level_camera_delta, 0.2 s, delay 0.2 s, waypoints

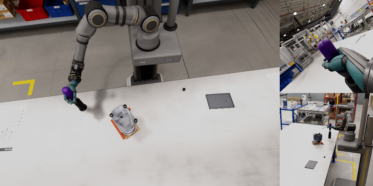R -355 692 322, 59 11 -80, -80 -2 -60, 0, tips 15 43 102, 18 62 105, 4 42 103. Base. Camera 870, -4 89 46, 100 4 0

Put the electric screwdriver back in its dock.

R500523500501500501501t500507497i501498500m500498500 B500500500
